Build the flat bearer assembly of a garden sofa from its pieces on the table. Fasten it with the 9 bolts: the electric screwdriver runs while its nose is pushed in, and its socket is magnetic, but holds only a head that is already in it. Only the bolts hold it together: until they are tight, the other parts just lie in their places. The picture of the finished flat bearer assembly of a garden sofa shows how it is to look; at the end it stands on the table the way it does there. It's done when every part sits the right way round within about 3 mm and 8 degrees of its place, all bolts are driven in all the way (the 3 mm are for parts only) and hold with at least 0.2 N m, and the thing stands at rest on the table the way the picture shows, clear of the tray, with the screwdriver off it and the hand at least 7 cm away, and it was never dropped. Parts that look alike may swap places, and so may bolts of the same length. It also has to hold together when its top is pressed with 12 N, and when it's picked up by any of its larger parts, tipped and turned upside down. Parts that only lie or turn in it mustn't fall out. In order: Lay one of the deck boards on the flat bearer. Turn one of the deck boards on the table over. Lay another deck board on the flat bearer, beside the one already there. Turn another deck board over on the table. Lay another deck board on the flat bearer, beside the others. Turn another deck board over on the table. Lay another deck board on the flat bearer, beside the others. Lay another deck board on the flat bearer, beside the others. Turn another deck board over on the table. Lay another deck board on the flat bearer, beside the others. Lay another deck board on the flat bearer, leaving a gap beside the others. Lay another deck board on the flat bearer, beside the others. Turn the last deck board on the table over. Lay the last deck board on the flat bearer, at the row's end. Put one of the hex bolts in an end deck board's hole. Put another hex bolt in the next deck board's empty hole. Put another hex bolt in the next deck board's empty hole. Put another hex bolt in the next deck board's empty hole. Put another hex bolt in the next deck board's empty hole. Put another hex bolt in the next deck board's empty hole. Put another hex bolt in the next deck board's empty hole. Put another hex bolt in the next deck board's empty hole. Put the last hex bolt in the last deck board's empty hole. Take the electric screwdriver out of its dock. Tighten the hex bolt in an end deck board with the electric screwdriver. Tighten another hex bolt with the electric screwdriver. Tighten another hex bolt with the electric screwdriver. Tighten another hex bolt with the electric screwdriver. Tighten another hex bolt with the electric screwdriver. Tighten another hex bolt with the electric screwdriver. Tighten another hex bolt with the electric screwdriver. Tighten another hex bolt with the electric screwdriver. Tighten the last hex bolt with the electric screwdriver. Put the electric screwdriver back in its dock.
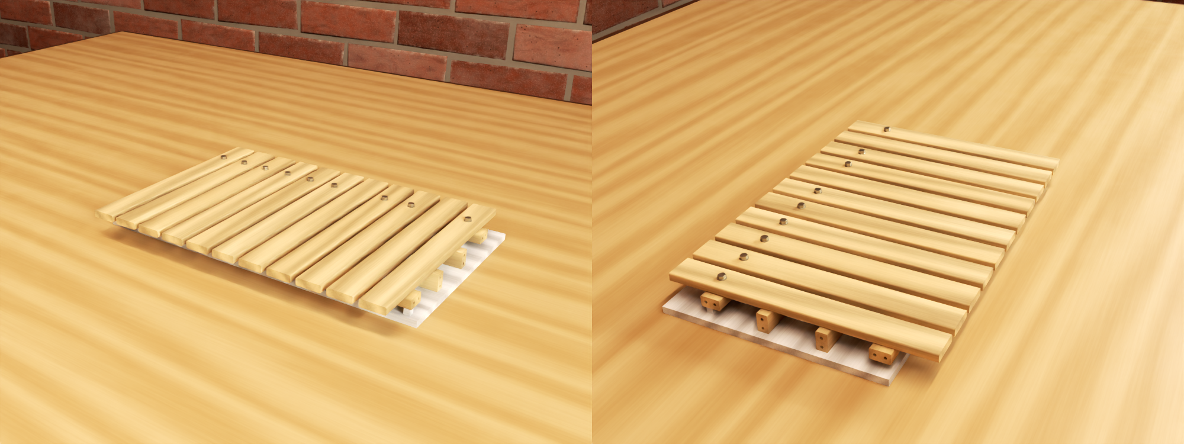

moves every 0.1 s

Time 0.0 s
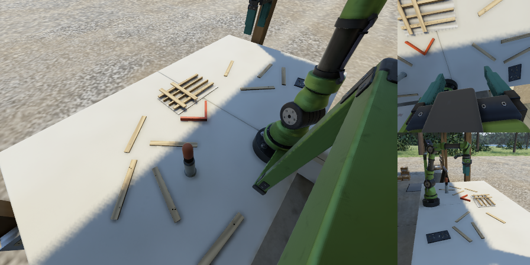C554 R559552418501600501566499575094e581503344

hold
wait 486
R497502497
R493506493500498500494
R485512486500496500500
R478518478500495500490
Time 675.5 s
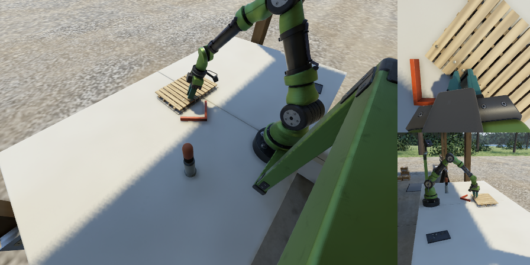C554 R492625406466594495485500599020e559520375

hold
hold
hold
hold
hold
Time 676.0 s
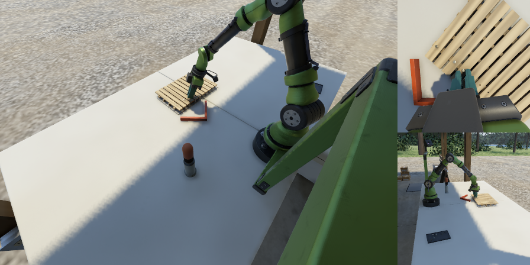C554 R492625406466594495485500599011e559520375

hold
hold
hold
hold
hold
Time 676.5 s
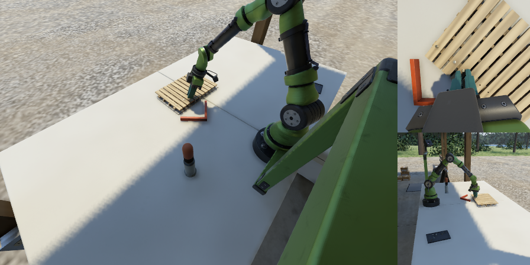C554 R492625406466594495485500599011e559520375

hold
hold
hold
hold
hold
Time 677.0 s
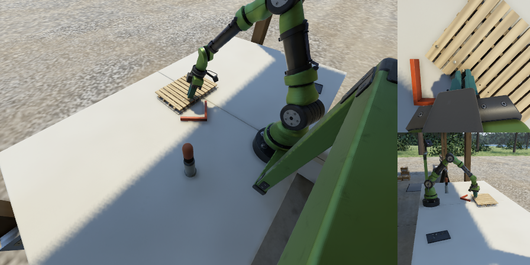C554 R492625406466594495485500599011e559520375

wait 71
R501497501
R502493502500500499500
R510489506501500497500
R520488511501500495505
R532490518501500492500
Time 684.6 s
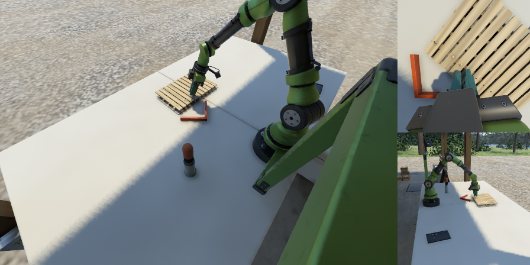C554 R497621409470595496485499599011e561518373

R542492525501500490503
R548495527501500489500
R549496525501500488503
R550497524502500488500
R551498523502500488500
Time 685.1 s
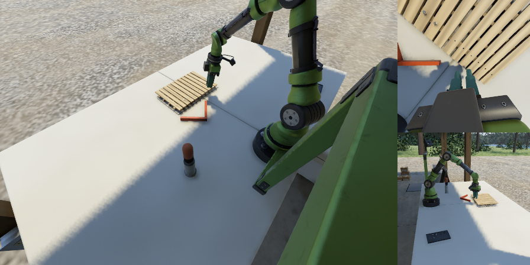C554 R521618422489599499485500599014e565516372

R551499523502500488500
R551499523501500489503
R551499522501500489500
R552499520502500488500
R552499518502500488500
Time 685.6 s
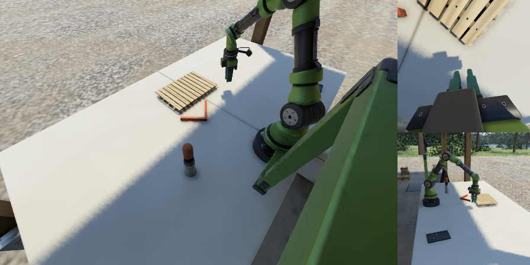C554 R546617433508600501485500599018e569517374

R552499517502500489500
R553499515502500489500
R554499513501500489503
R554500512501500489500
R553500513502500489504
